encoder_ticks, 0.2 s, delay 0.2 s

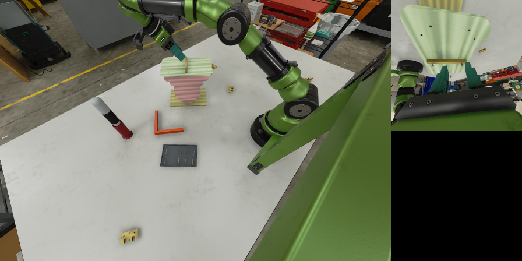R joints -21 53 6 40 -96 154 68, 474 103 984, -25 -55 -79, 91 -41 0, 40. Camera 28 452 1291, 36 -36 -86, -71 -71 0
1811,2646,2114,2502,958,3798,2825,40

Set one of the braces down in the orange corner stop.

1762,2525,2286,2751,1025,3547,3029,40
